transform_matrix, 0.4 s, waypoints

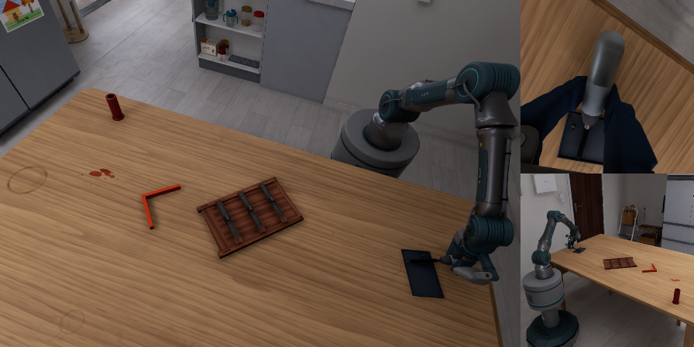R 576 257 34, -7 27 -96, 97 25 0, 29. Base. Camera 1109 -304 887, -60 -12 -79, -31 95 9
matrix: -0.243 0.967 -0.070 0.576 0.930 0.253 0.266 0.257 0.275 -0.001 -0.961 0.034; gripper: 0.029
base: 0.000 0.000 0.000

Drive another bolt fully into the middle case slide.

matrix: -0.243 0.967 -0.071 0.577 0.930 0.253 0.267 0.256 0.277 -0.001 -0.961 0.035; gripper: 0.000
